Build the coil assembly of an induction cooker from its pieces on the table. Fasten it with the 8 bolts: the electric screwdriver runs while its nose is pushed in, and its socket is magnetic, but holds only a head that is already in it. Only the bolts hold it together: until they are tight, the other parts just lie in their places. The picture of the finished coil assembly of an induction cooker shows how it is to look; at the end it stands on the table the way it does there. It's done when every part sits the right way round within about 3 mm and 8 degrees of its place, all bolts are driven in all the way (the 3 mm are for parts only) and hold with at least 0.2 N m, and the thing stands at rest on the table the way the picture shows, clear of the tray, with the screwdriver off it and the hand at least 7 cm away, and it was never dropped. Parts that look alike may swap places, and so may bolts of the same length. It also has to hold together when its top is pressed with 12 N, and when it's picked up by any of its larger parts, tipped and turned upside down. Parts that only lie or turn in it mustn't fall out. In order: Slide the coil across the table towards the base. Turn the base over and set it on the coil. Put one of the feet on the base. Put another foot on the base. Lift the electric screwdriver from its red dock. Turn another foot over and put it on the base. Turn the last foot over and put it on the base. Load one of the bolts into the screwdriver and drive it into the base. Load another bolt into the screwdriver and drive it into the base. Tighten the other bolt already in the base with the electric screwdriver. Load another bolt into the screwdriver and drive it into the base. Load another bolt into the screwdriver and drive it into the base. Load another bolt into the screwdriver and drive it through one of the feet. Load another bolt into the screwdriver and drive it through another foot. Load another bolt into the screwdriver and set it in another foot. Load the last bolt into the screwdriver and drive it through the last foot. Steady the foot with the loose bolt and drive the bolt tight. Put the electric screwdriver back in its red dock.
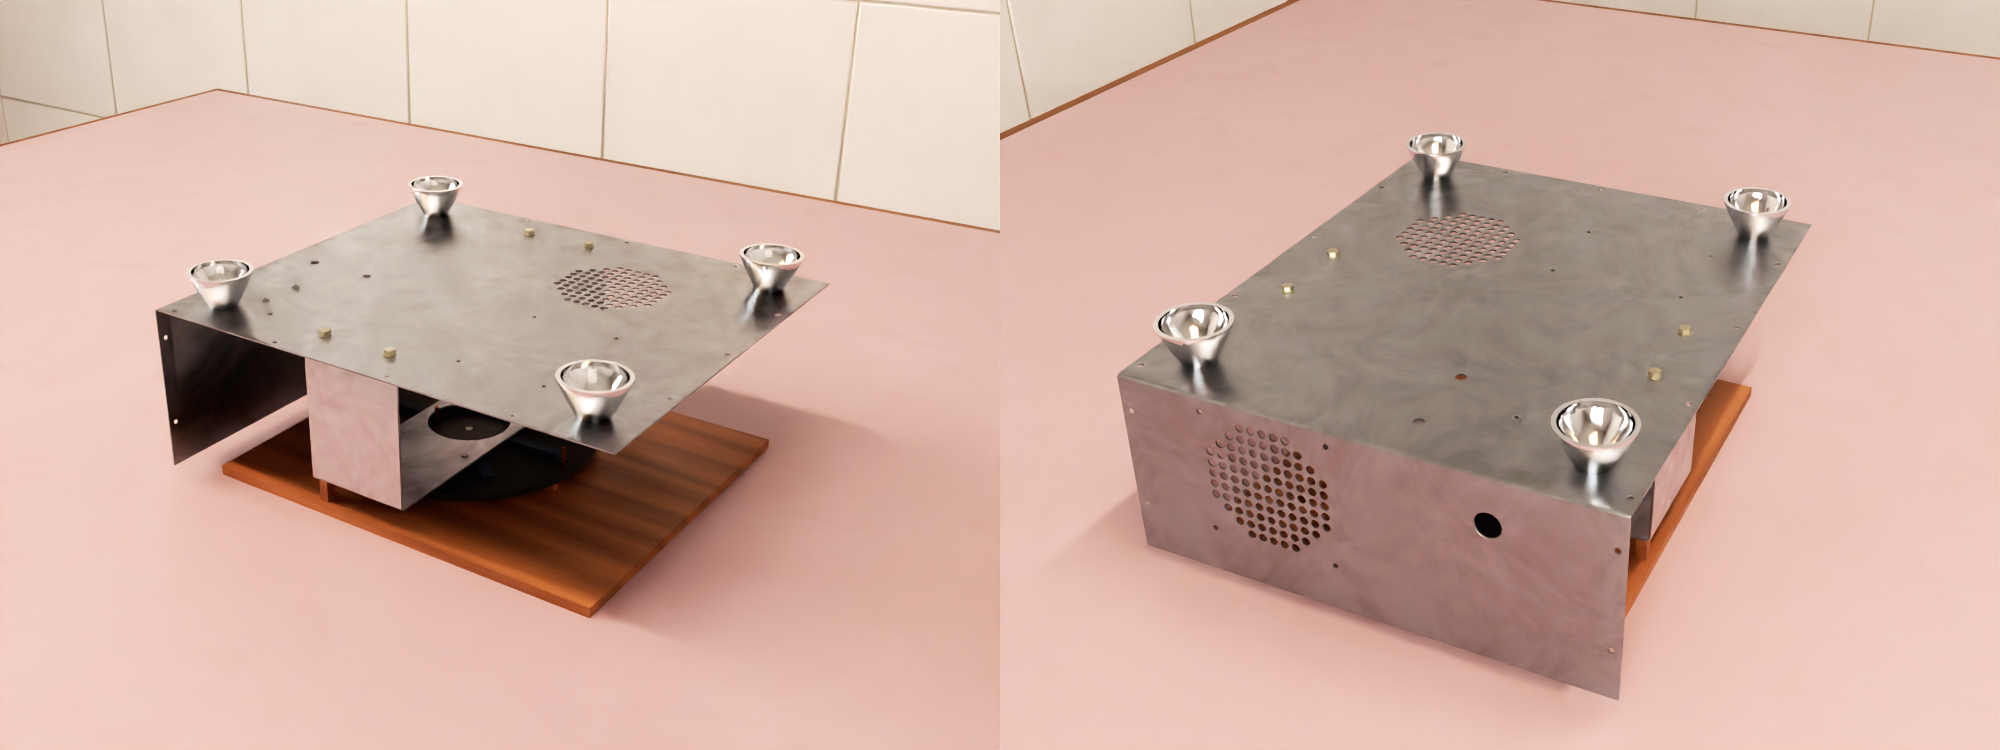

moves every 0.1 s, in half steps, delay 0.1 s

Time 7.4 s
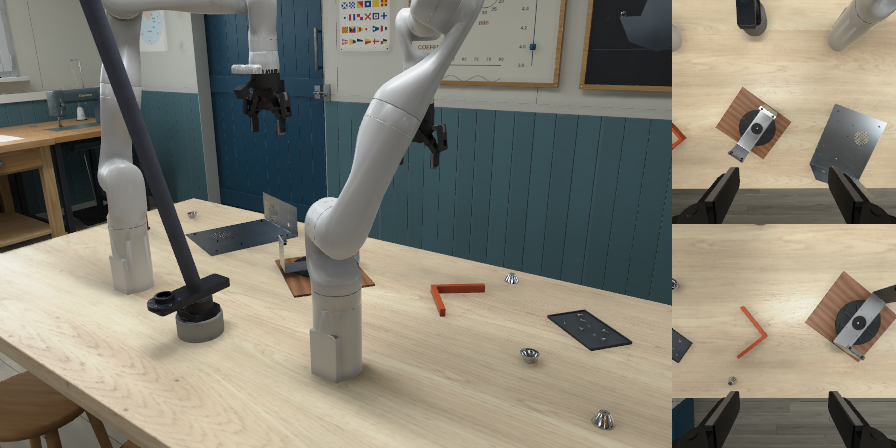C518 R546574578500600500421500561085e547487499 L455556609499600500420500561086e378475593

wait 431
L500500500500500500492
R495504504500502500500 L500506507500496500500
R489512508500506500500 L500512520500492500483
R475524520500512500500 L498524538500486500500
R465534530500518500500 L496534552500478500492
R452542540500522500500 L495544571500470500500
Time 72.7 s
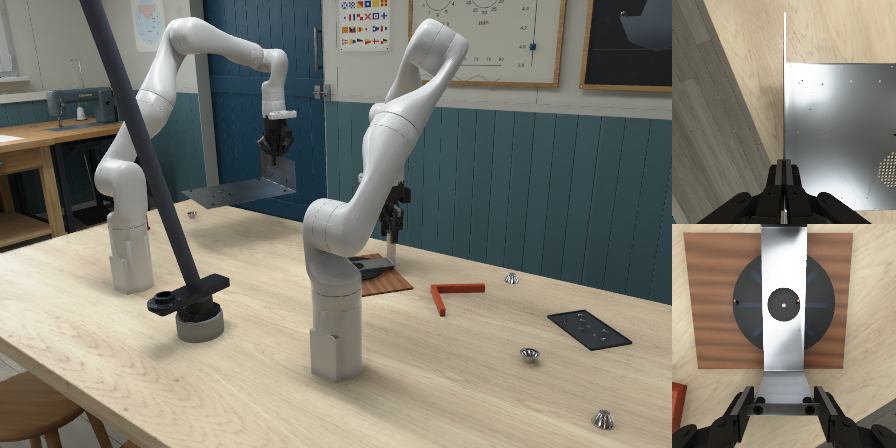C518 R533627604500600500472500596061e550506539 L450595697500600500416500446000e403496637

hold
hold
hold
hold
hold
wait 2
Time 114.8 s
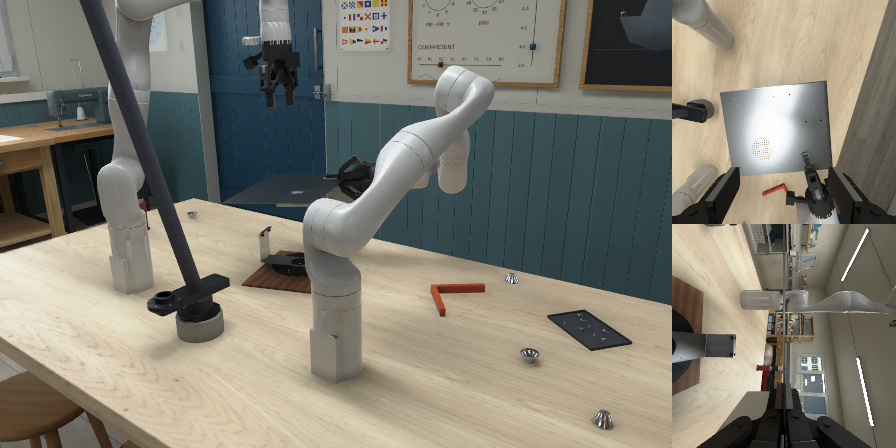C518 R494589612401504512496400501000e567532546 L465540608502600499543500590085e390476583

R505544506501500514500
R502556503501498509500
R498564501
R500568500498498504500
R500566500498498504500
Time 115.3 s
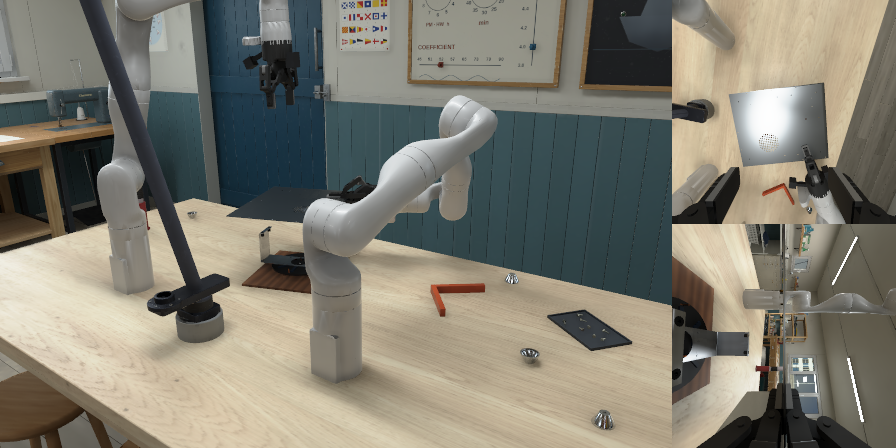C518 R495605613401499511501400500000e570548552 L465540608502600499543500590085e390476583

R500558500
R500544500499498506500
R500528500
R498514501
hold
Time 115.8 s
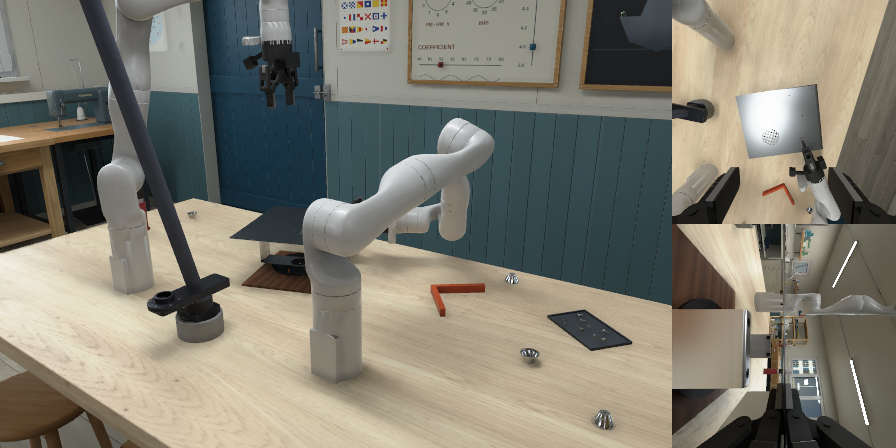C518 R495616613400499509501400500000e570558556 L465540608502600499543500590085e390476583

hold
hold
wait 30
R499500498
R499506498
R499514498
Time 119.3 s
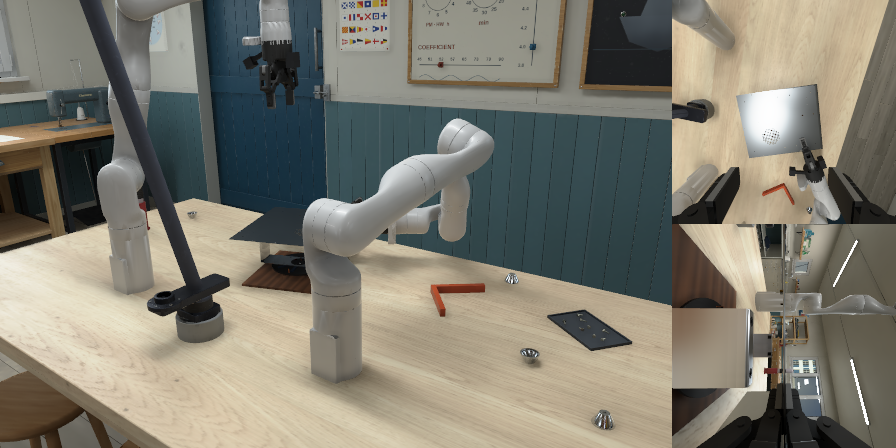C518 R495617613400499509501400500000e570558556 L465540608502600498543500590085e390476583

R500518500
R498516501500500503500
R498512501
R497508500
R499508498
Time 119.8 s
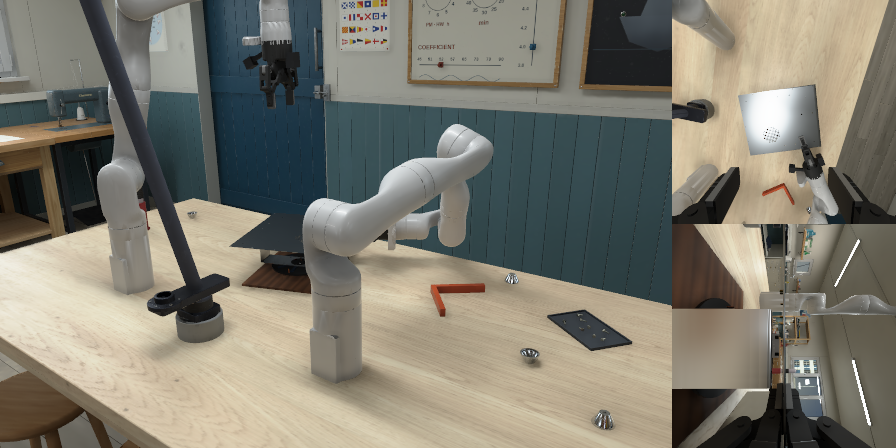C518 R495621613400499509501400500000e570561557 L465540608502600498543500590085e390476583

R499504498
R500502500
hold
hold
hold
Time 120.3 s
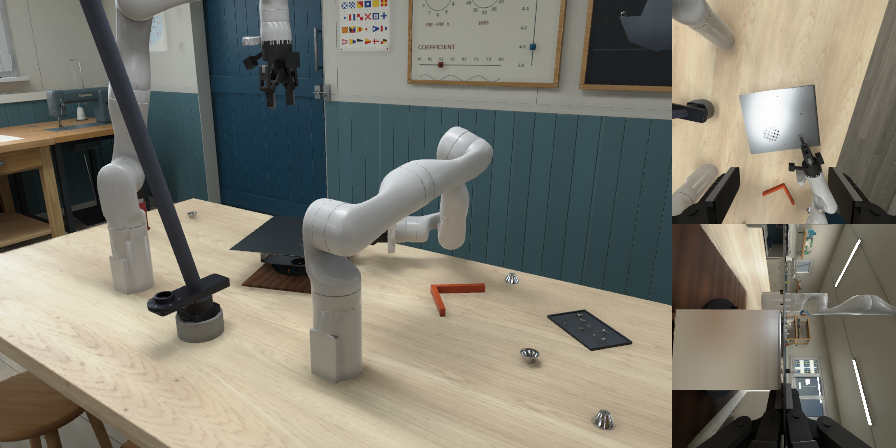C518 R495623613400500509501400500000e570562557 L465540608502600498543500590085e390476583

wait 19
R499498498
R499500498500500503500
hold
hold
R499500498498500501500
hold
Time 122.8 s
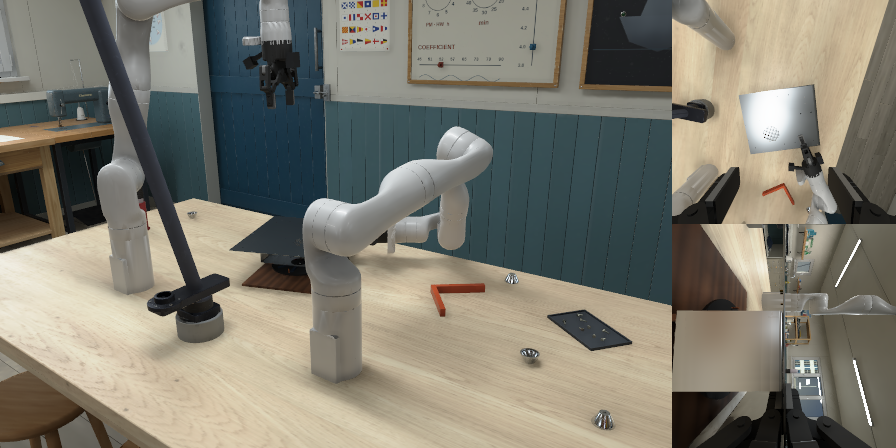C518 R495623612400500509500400500000e570562557 L465540608502600498543500590085e390476583

hold
hold
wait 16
R501498502
hold
R501498502
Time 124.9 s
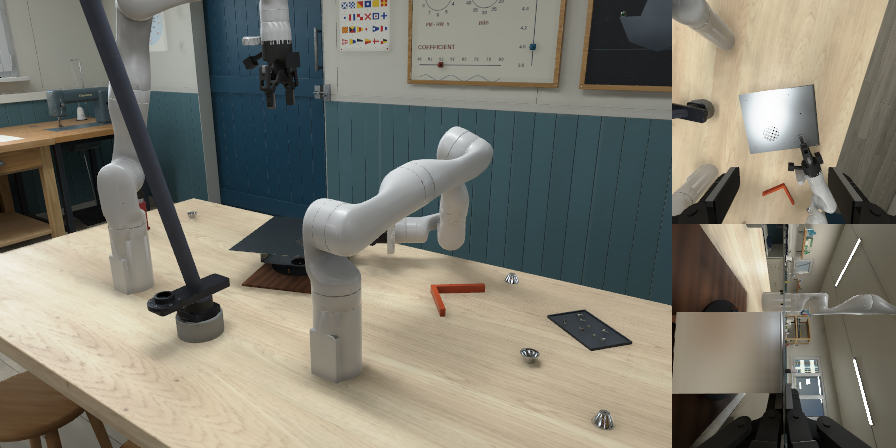C518 R495623613400500509500400501000e570562557 L465540608502600498543500590085e390476583

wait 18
R501498502
hold
hold
hold
hold
hold
hold
hold
hold
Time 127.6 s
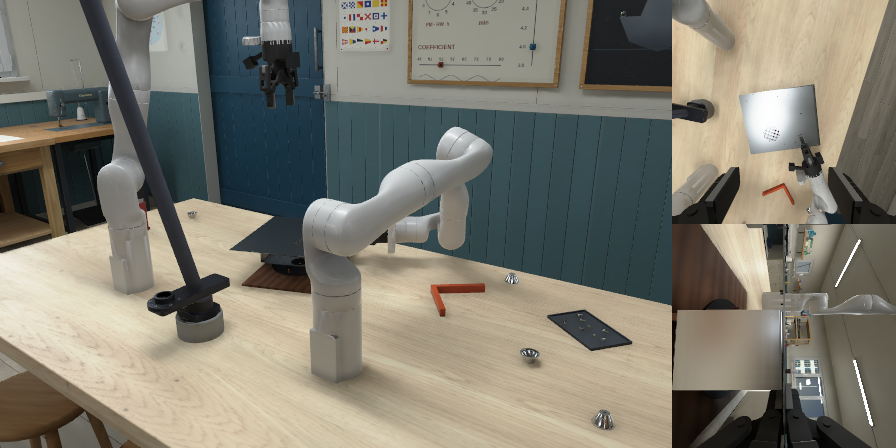C518 R495623613400500509500400501000e570562557 L465540608502600498543500590085e390476583

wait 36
R499498498
hold
hold
hold
hold
hold
hold
hold
hold
hold
hold
hold
hold
hold
hold
hold
hold
hold
hold
R500498500500500503514
R500498500500500503508
hold
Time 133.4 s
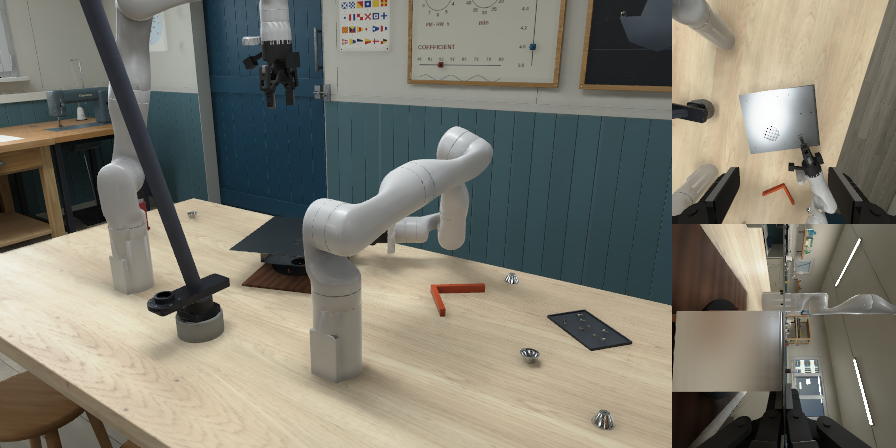C518 R495623613400499509501400501008e570562557 L465540608502600498543500590085e390476583

hold
R499504498
hold
hold
R500500500
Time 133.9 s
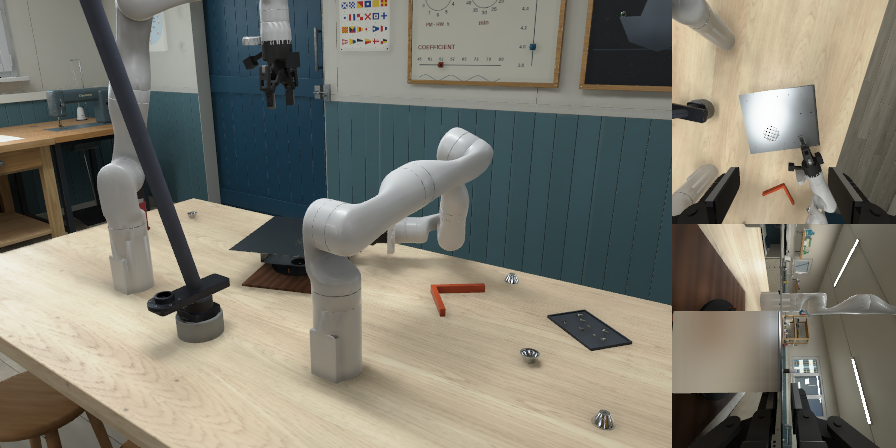C518 R495623613400499509501400501014e570563557 L465540608502600498543500590085e390476583

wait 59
R503500500 L500502503500502500497
R509500499 L499508513500504500500
R520500498 L498518528500506500495
R532500496 L499532546500510500500
R545500497502500499505 L496542562502516499496
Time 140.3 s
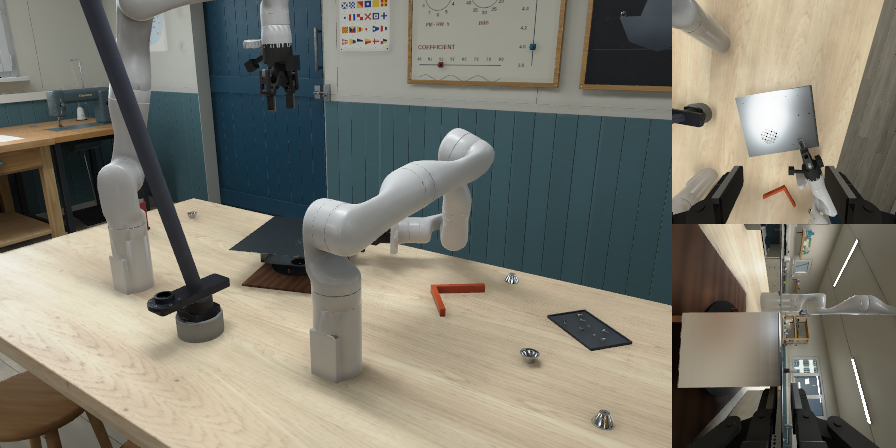C518 R498623612400499509501400501014e572563556 L465544614502600498547500588080e391476585

R556498496 L494552576502520499500
R565496490502500499509e524510478 L489554587500522500497
R565494480504498495500 L487554591501522502500
R566492469510498490504 L484552591502520499496
R563494454520498483500 L482554587502520499500
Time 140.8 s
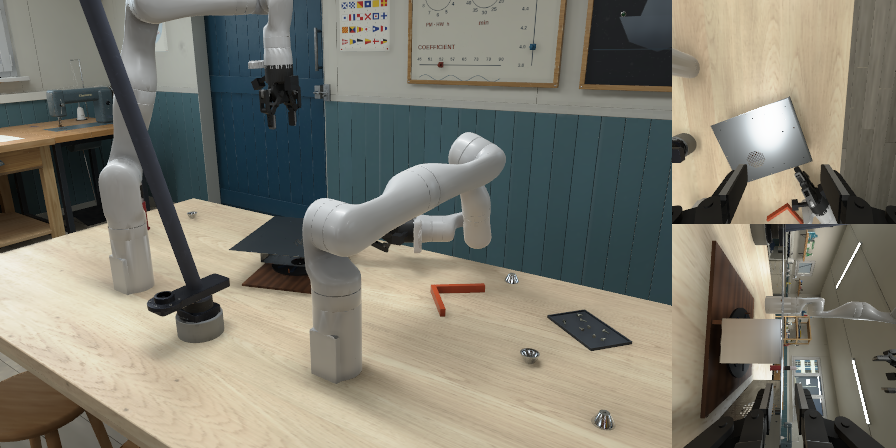C518 R515622608400503508497400497026e577563550 L462558636502600498564500577070e397478591

R561502438527498476503 L476556586503520500497
R555504426533494471500 L473556582503520500500
R550506416535492467504 L468554582502520499496
R550510412536490464500e514418431 L462552584502520499500
R551512411536488464504 L458550582502520499497
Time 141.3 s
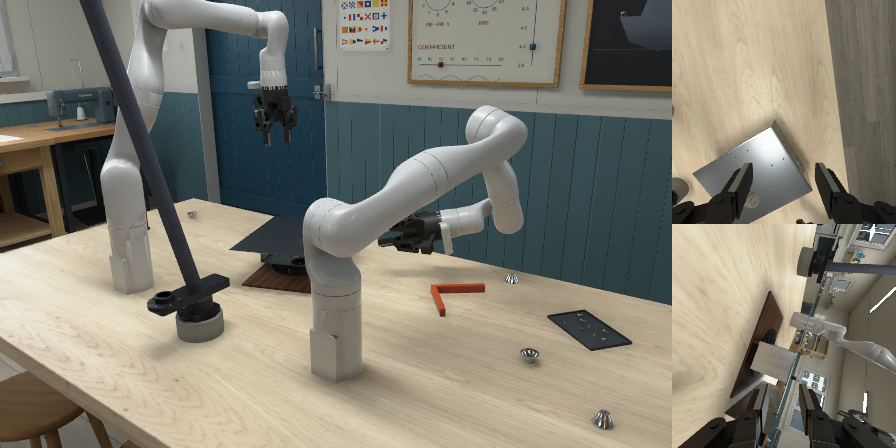C518 R530623588404526508472410467032e583544534 L454573659501600499577500563063e402481601

R554510411536484464500 L456552579502520499500
R554510411535482463504 L455552577503520500497
R554508411535480463500 L451556575503520500500
R552508408535476463503e486424426 L448554575502520499496
R552508408532474462500 L446552576502518499500
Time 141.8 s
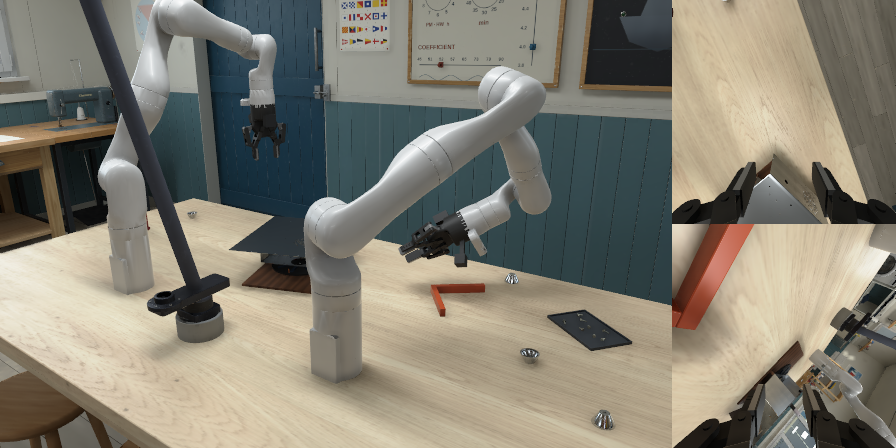C518 R545626561418557507455443432042e582524515 L440589681501600499589499546055e404485614

R553510410529474462504 L444550573502518499497
R552510408527472463500 L440550571501518502500
R552508405527470463504 L433548568501518502500
R555508406526468464500e467444427 L434550563502520499500
R555508406523466464500 L429552562502518499500
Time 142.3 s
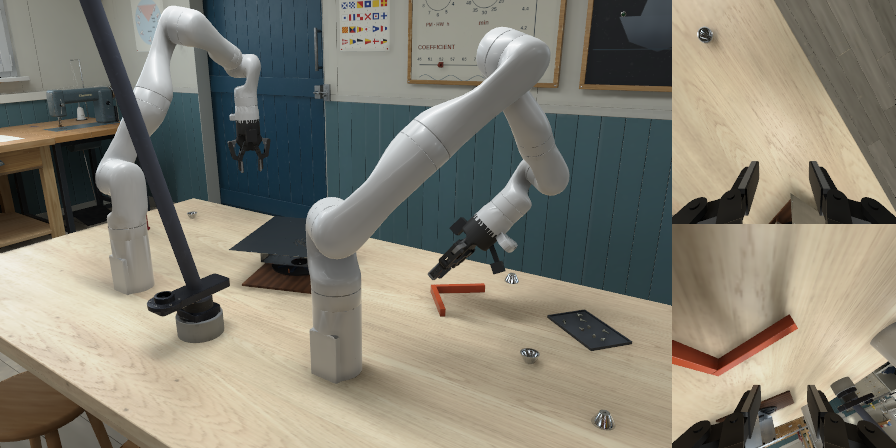C518 R558629538437577506462475411049e575508496 L425601698501600499595500531052e402491629

R556510407520464463500 L426552558503518500500
R555512408519462464500 L425548557503518500503
R555512408516462464500e461462439 L423546554502518499500
R555510408514460465500 L420548553500518500500
R555506408511460465500 L419548549500518500495
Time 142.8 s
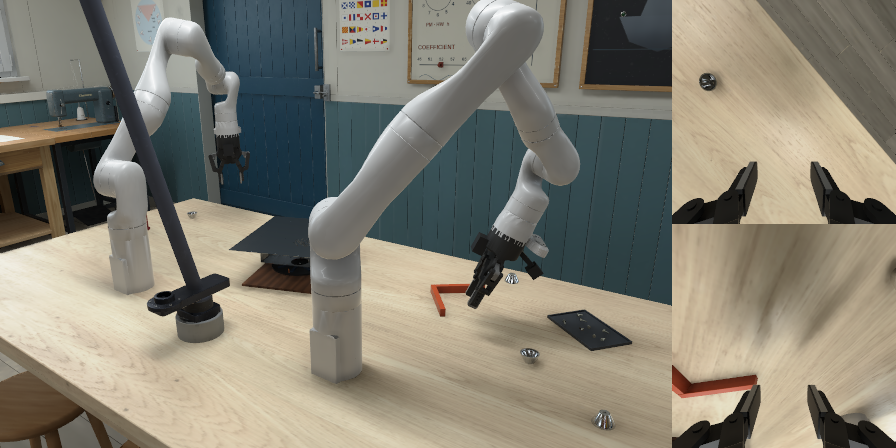C518 R573632513463593503492500400049e564497479 L405614713500600499599500514055e395498644

R551508406509460464500 L422548546503518500500
R550508409507458465500 L417548543503518500500
R548506416504460468500 L415548540502518499500
R545504425500466470500 L411546537500516500500
R535502440500472476500 L413544533500516500500
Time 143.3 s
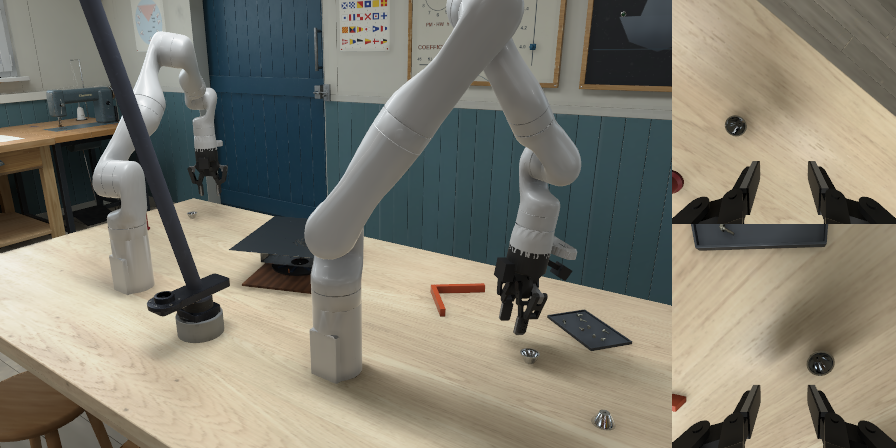C518 R586634490492600500529503404049e553490467 L382627724500600499600500497050e383507657

R524502458500482483500 L424538525502514499500
R512500476500490490500 L440530519503512500500
R507500490 L461520511501508502500
L479510505
R500500500500500500500 L490504503
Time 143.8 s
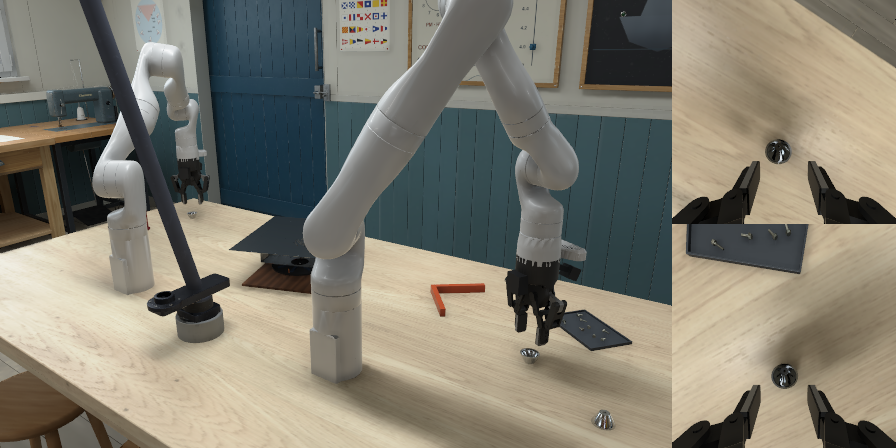C518 R590634484500600500538500408049e550489464 L368634729500600500599500488050e375512663

R498500501
hold
L502498499500502500500
hold
hold
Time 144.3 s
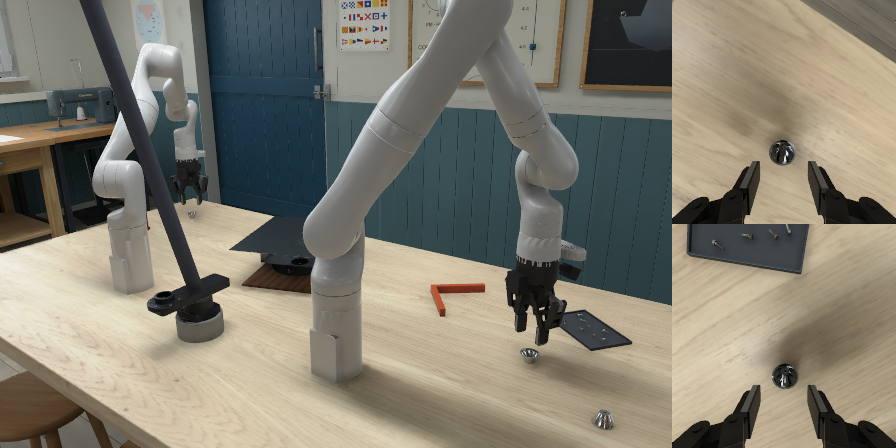C518 R590634484500600500538500408049e550489464 L368634729500600500599500487050e375512663

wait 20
L500502500500500500503
R500508500 L498508501
R502518499500500500503e516510495 L498516501500500500497
R500530500500500500503 L498526501
R503538500500500500497 L498534501500500500493
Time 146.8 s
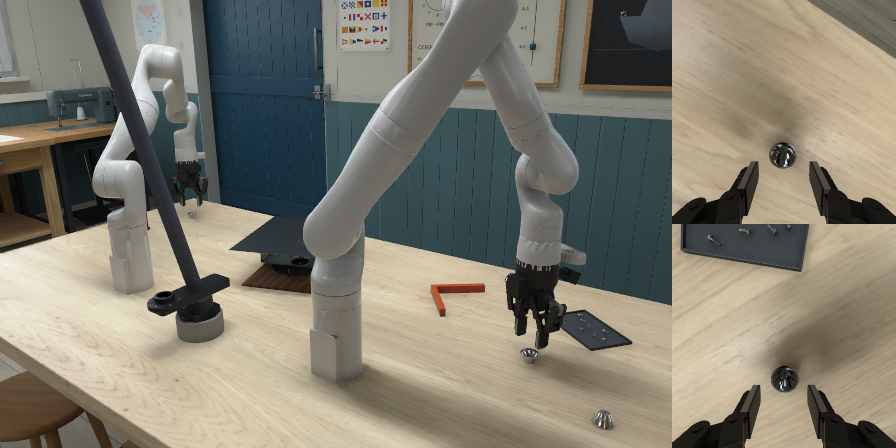C518 R590639484500600500538500408053e553491464 L368638729500600500599500487045e374513664

R500538500 L497536500
R502528499 L497530500
R501518502 L500518503
R500512500 L502514499
R500506500
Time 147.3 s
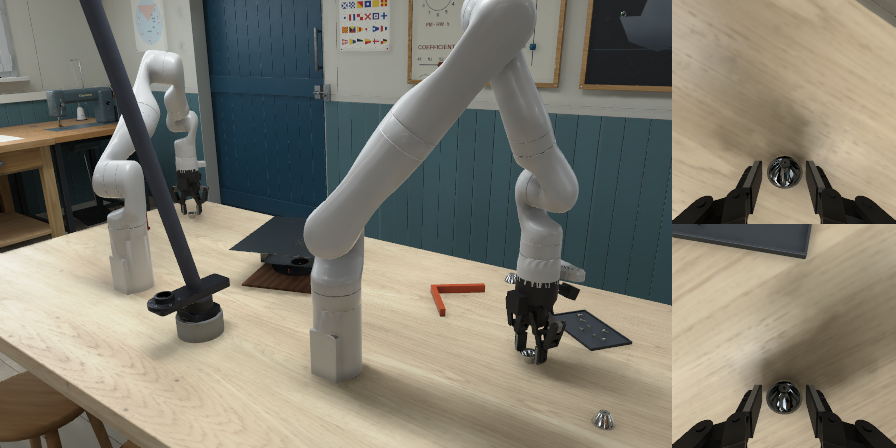C518 R590645484500600500538500408046e560495465 L368644729500600500599500487046e374517667

hold
L500500500
R500500500500500500460 L498500501500500500460
R500500500500500500460 L498500501500500500460
R500500500500500500460 L500500500500500500460
R500500500500500500490 L500500500500500500460
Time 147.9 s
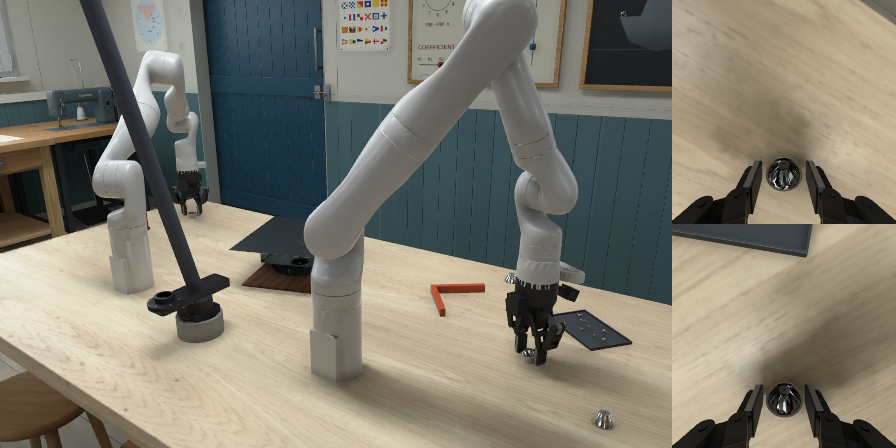C518 R590645484500600500539500408034e560495465 L368645729500600500599500487036e374517667

R500500500500500500490 L500500500500500500490
R500500500500500500490 L500500500500500500490
L500500500500500500490
R500500500
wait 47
L500496500
L500490500
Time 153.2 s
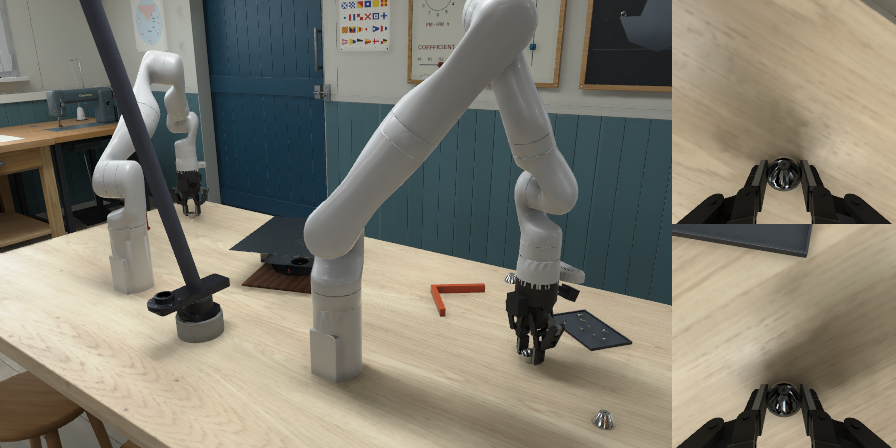C518 R590645484500600500538500408034e560495465 L368644729500600499599500487034e374517667

L502480496502502499500
L509470489500508500500
L522466476500518500500
L541462465500530500500
L554466451500542500500
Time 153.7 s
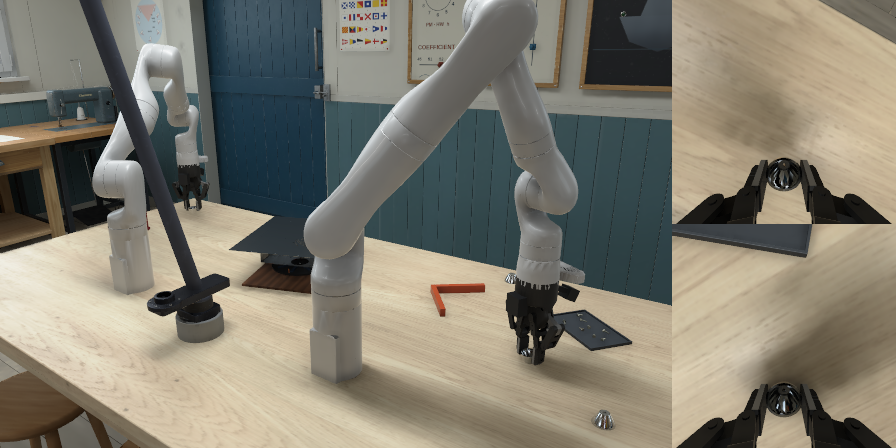C518 R590645484500600500538500408034e560495465 L372637724501600500597499474034e375510661

L564468439500552500500e525454452
L568472431498556501500
L571474428498558501500
L568478426498560501500
L569476425500560500500
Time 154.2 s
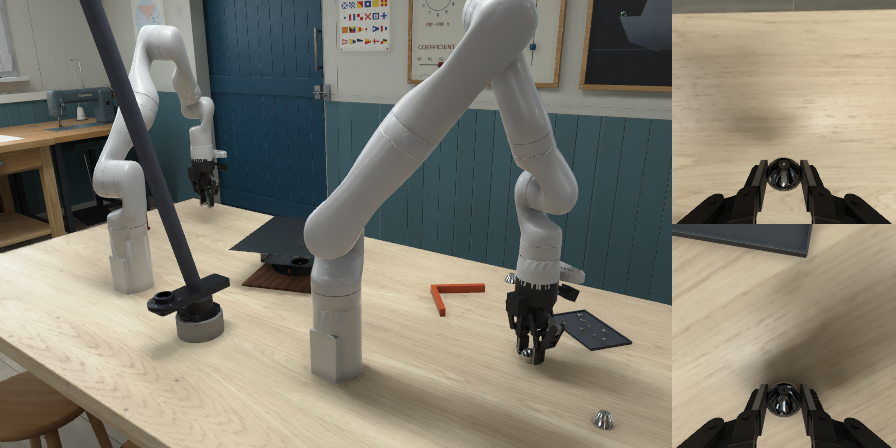C518 R590645484500600500538500408034e560495465 L392629704500600500567500425034e380498648

L572474425500558500500
L572474425500558500500
L569478425497560500500
L568478426497558500500
L570478427499558498500
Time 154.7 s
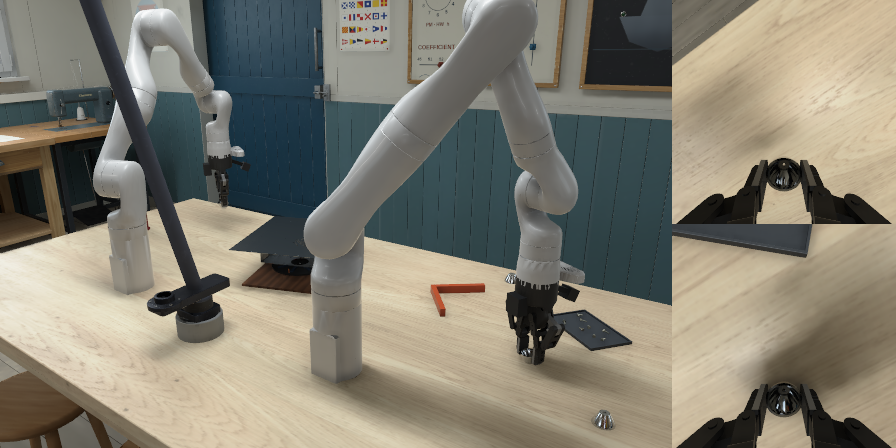C518 R590645484500600500538500408034e560495465 L409623686500600499523499403034e383489635

L570478427500558500500
L570478427500560500500
L572474428500560500500
L570472429498558501500
L570476429498558501500
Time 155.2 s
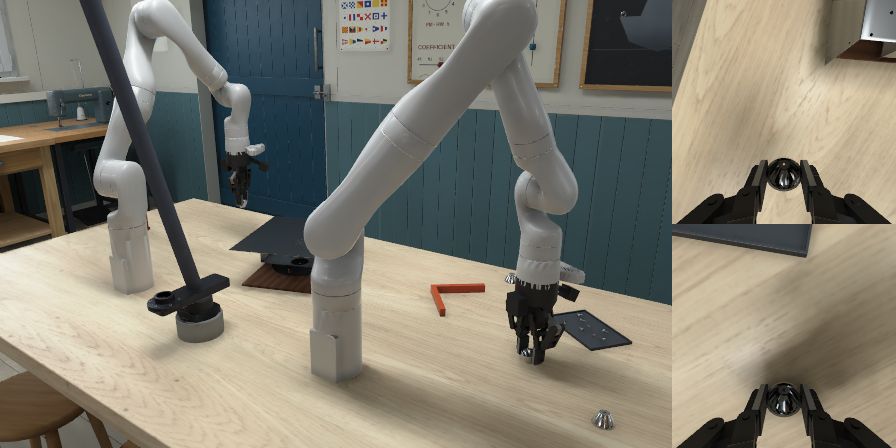C518 R590645484500600500538500408034e560495465 L427617667500600500468500405034e385485626

L571476431499558498500
L573476430499560498500
L570476429500560500500
L569478428500558500500
L564482431498554501500
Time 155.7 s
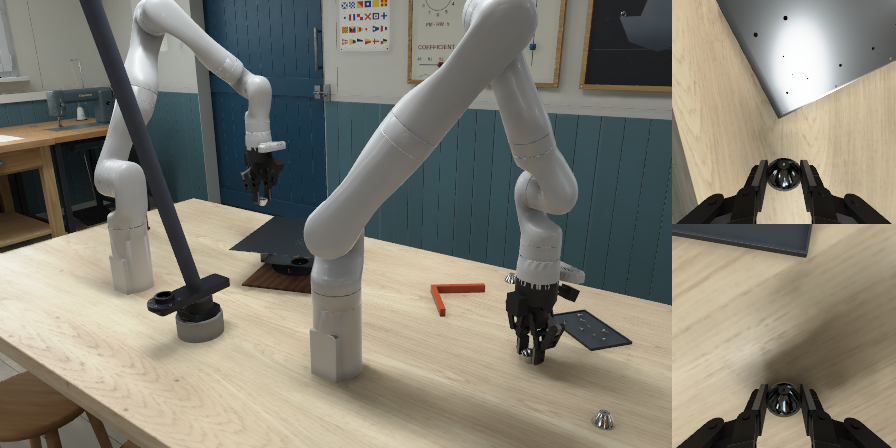C518 R590645484500600500538500408034e560495465 L448610646500600500420500440034e389483621

L554490441498546501500
L541500455499534498500
L528510470499522498500
L515516484500512500500
L508514494
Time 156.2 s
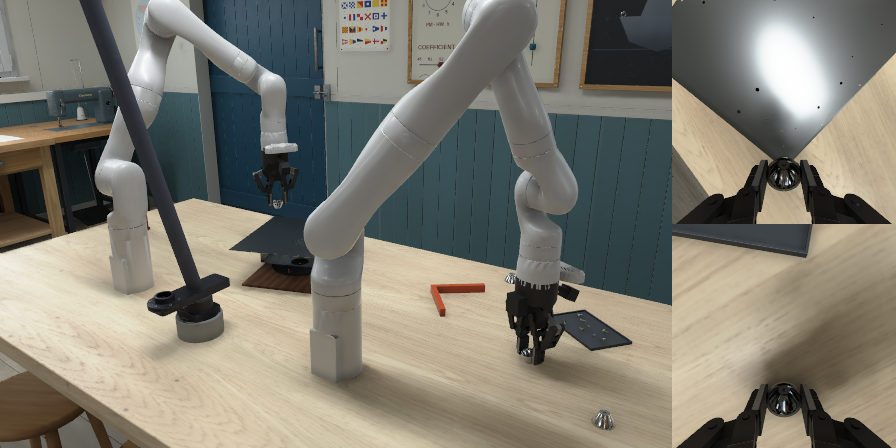C518 R590645484500600500538500408034e560495465 L456611637500600499408499461034e395485621

L502510499
hold
hold
hold
hold
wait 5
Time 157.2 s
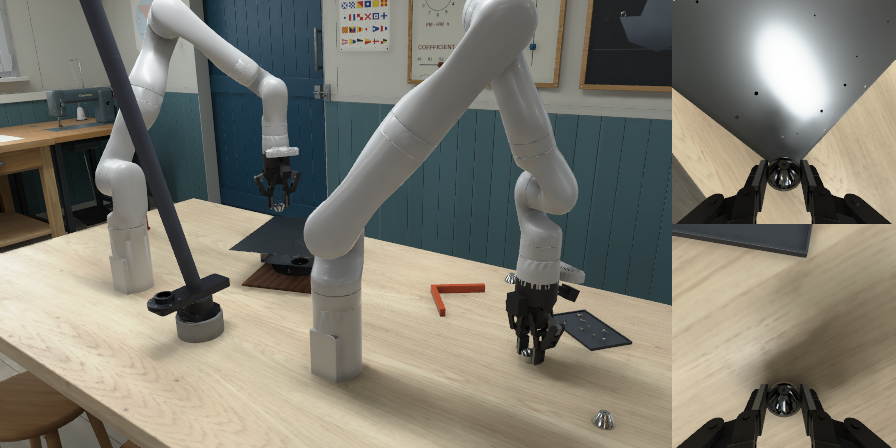C518 R590645484500600500538500408034e560495465 L456612637500600500408500461034e395485621

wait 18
L500504500
L498512501
L497520500
L499522498
L500518497
L502514499
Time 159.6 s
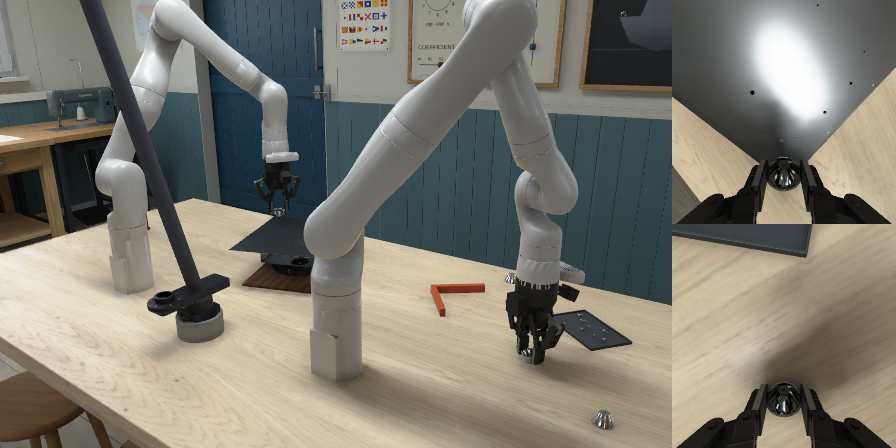C518 R590645484500600500538500408034e560495465 L456617637500600500408500461034e397487623

L500508500
L500506500
L500502500
hold
hold
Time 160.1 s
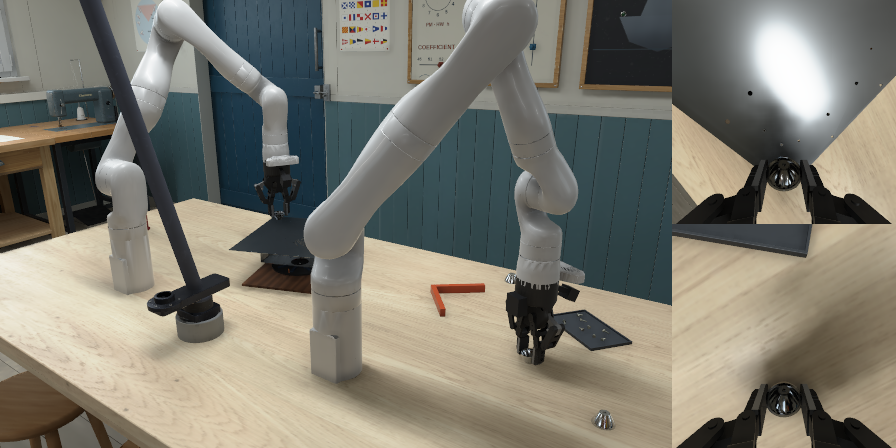C518 R590645484500600500538500408034e560495465 L456618637500600500408500461034e398487624

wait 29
L500500500500502500514
R500494500
R500486500
R500476507500498500500
R500470520500494500500
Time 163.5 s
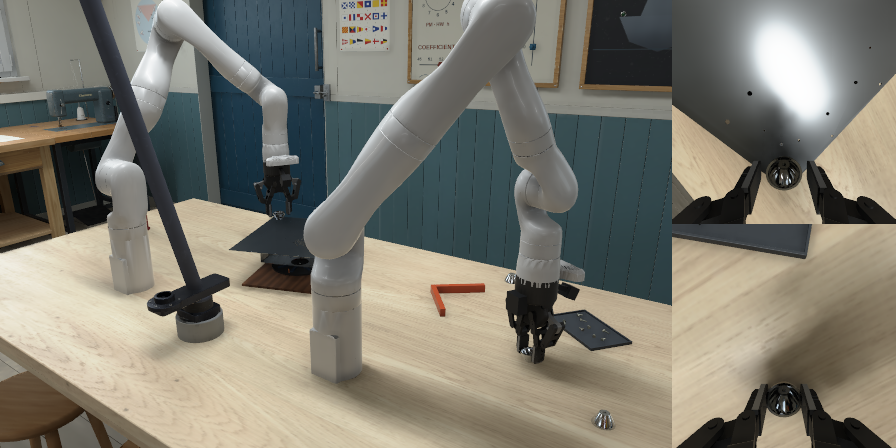C518 R590642485500600500539500408034e558494465 L456618637500600500408500462048e398487624

R501466539500488500500 L500498500
R500466562500480500500 L500492500
R496472582500474500500 L500482500
R492478595500470500500e505498541 L499474498500498500500
R485484602500468500500 L490468503500494500500
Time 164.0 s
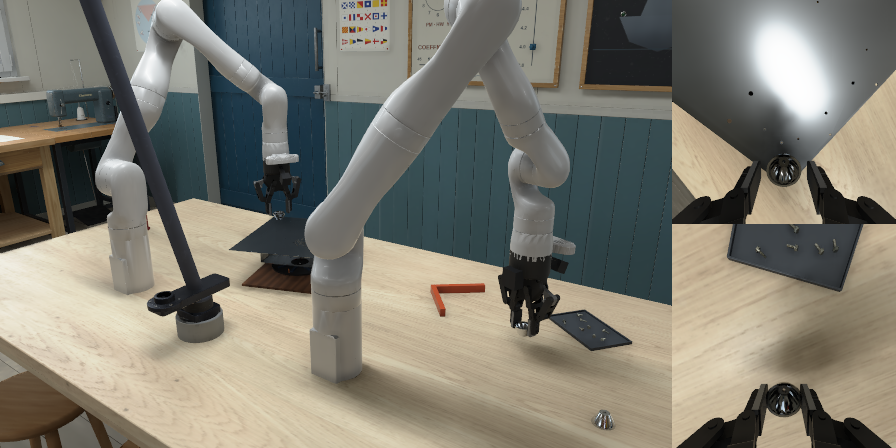C518 R590635499500600500553500415034e554490472 L456615637500600500408500462048e396486622

R479486604500468500500 L478466511500490500505
R471484603500468500500 L459468522500482500500
R470482601500468500500 L442472532500472500500
R464482600500468500500 L423476541498462501500
R459482597500468500500e503504542 L412480546498458501500
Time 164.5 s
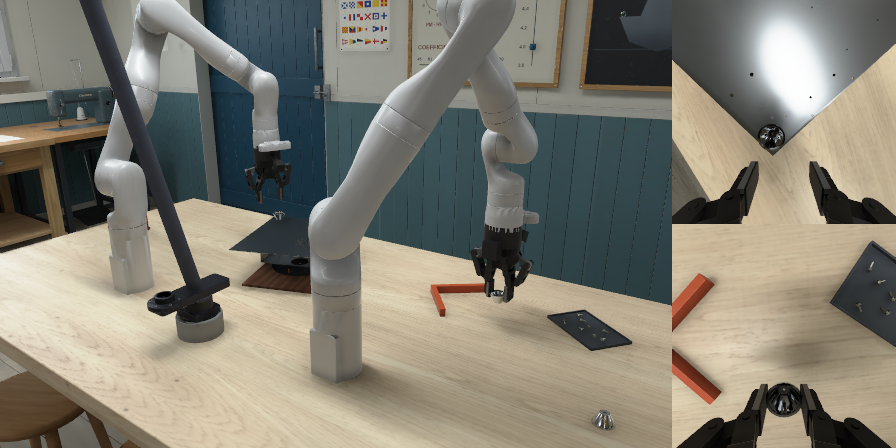C518 R582630530500600500578500437034e555490486 L443607643500600500418500443053e386481616

R450484591500468500500 L408484547500456500500
R446486589501470502500 L410486546500456500500
R440488588501470502500 L407484545500454500503
R436486586500470500500 L405484547500454500503
R434484583500470500500 L405486547500456500503
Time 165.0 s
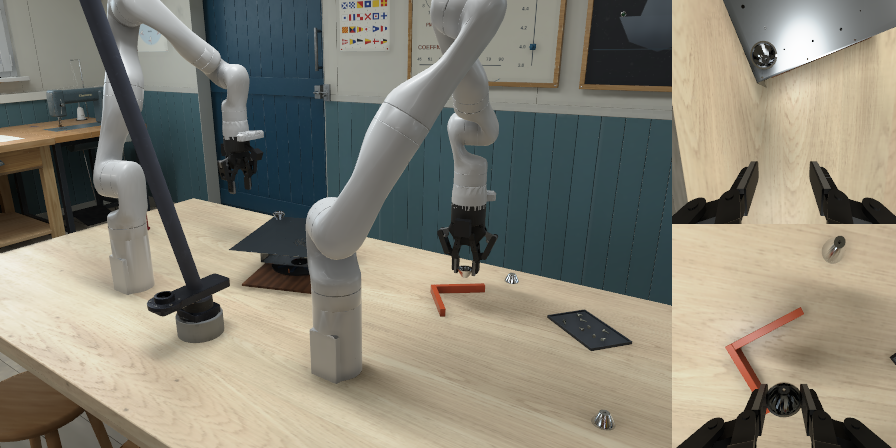C518 R567626554500600500593500462034e554491499 L419602656500600500448500414056e374477609

R429484576500470500500 L405486549498456501500
R424484572502470499500 L406484551498456501500
R416486568500470500500e485506548 L408486550500456500500
R415486564500470500500 L408486547501456502500
R415486557500470500500 L408484547501454502503
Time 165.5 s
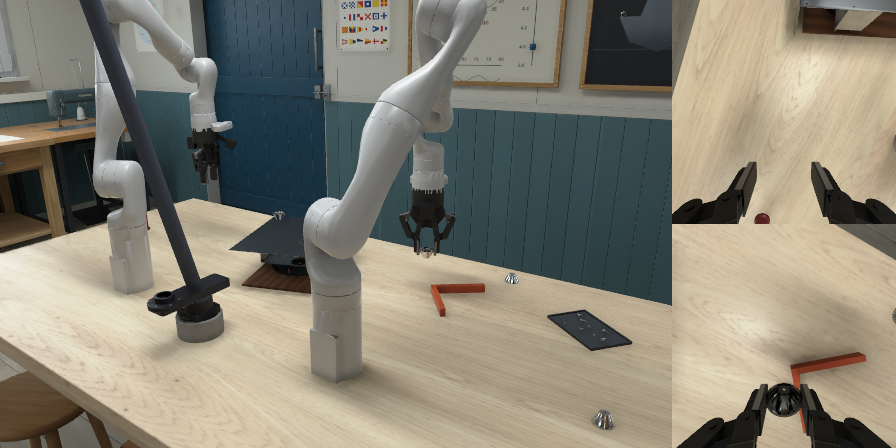C518 R548622571500600500599500486034e550492513 L396599667501600499483499401057e369476607

R412486552501470502500 L408484547500456500500
R408488550501472502500 L408484547500456500496
R404486545500472500500 L405484547498456501500
R403484536500472500500e472506543 L405484549500456500500
R399482531500472500500 L405486547500456500500
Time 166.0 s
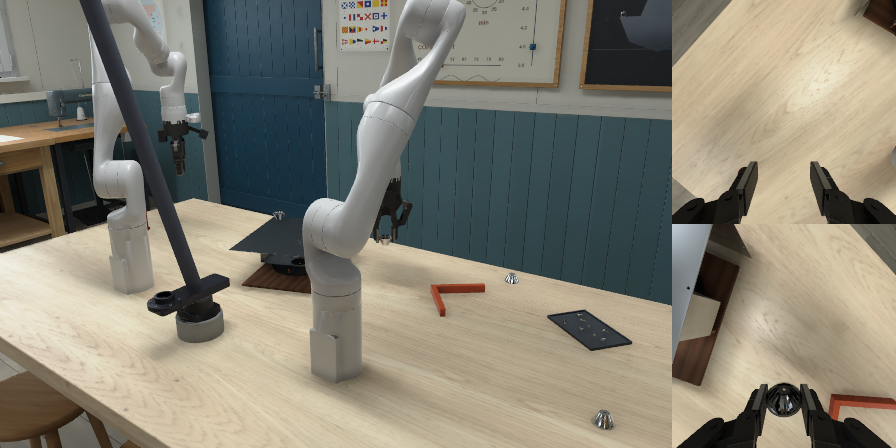C518 R524618585500600500599500514034e542493525 L371594680501600499525499403055e364478612

R396486524500472500500 L408486547501454502500
R394484520500470500500 L408488547500454503500
R395486515500472500500 L408488547498456501500
R393488509501472502500e462508540 L411488547500458500500
R392490504501472502500 L417490546500460500500
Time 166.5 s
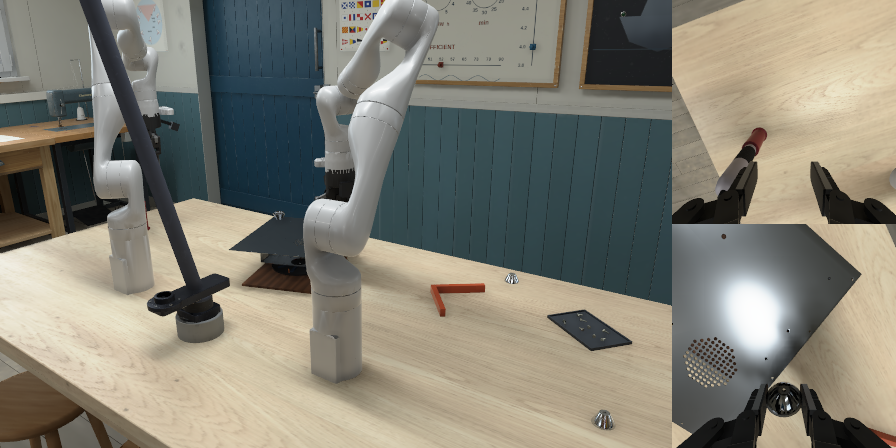C518 R496614590500600500592500539034e532494535 L347590693501600500562499422055e359482623

R393488499500472500500 L431496538500466500500
R394486493500472500500 L448504528501474502500
R395486488500474500500 L467510516501484502500
R397488481500474500500 L486512508
R396486476501472502500e452508525 L494508502500498500500
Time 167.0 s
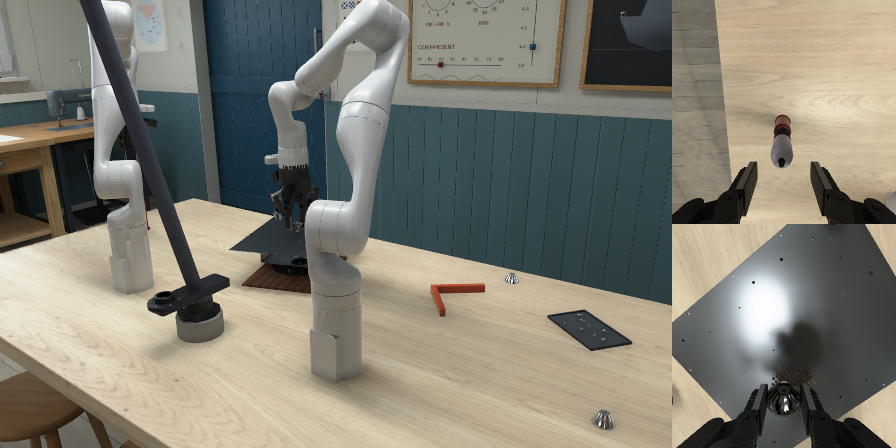C518 R467611589500600500579500561034e518495543 L332591700501600500579499439055e356486630

R398484475501472502500
R407490474500476500500
R418496473500480500500
R440506479500484500500
R460512489500490500500
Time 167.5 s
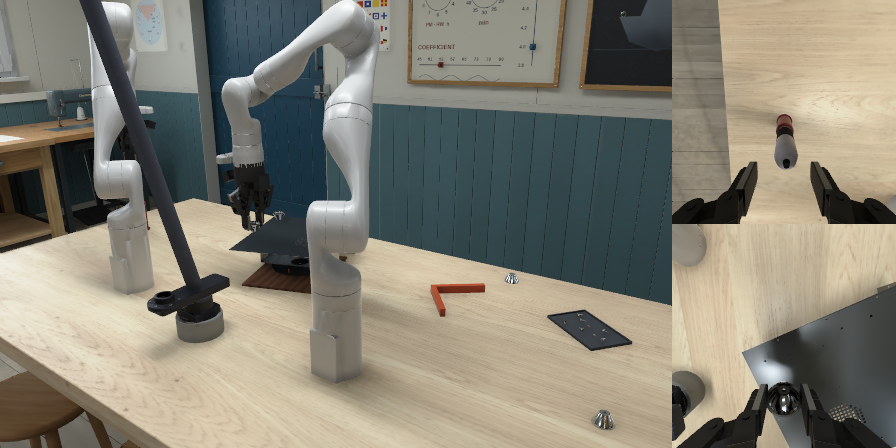C518 R443609582500600500564500577034e505497549 L332591701501600500580499439055e355486631

R480516497498496501500
R494514499
R500508500
hold
hold
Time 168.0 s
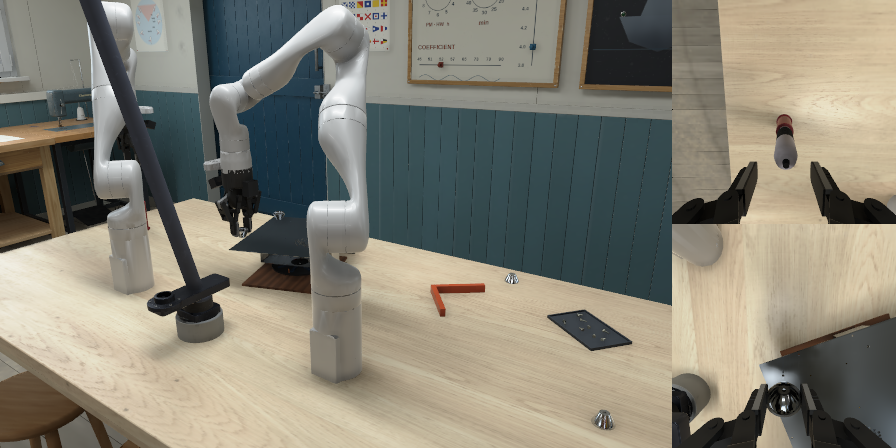C518 R439612581500600500561500579034e503499551 L332591701501600500579499439055e355486631

hold
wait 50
R500506500 L500506500
R499514498 L502512499500500500503
R498522497 L502526496500500500503
R497526500 L502536496500500500494
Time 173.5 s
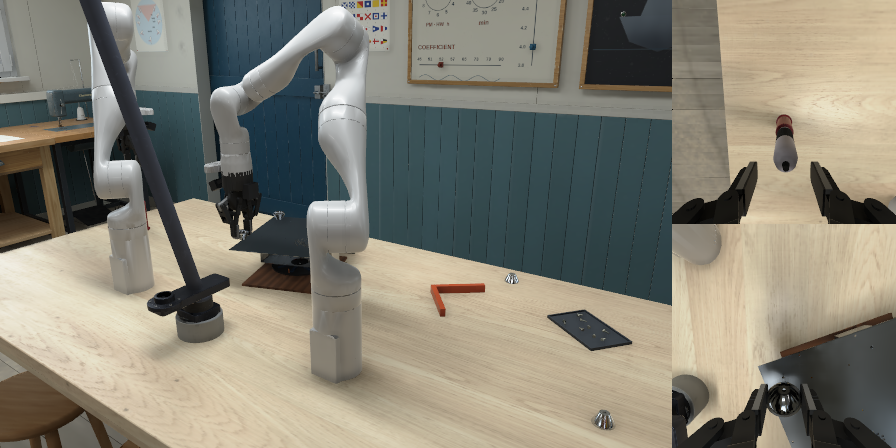C518 R439614581500600500561500579034e503500552 L332594700501600500580499439059e355486631

R500524500 L500542497
R502518499 L500540497500500500490
R499510498 L500534500
R500506500 L500532500
R500502500 L500524500
